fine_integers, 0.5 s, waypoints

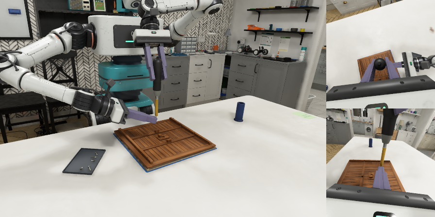R 426 -57 121, 17 91 -37, 98 -19 -1, 0. L 439 -47 288, 48 -6 -87, -14 -99 0, 34. Base. Camera 1107 -431 457, -80 49 -35, 51 86 3
42615,-5719,12073,-16483,-13545,-11141,0,43907,-4666,28841,30023,-2080,7812,3404,0,0,0

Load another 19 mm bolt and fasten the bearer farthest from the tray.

42562,-5663,10543,-17183,-12954,-11640,18,43828,-4644,28876,30056,-1955,7858,44,-47,-6,0
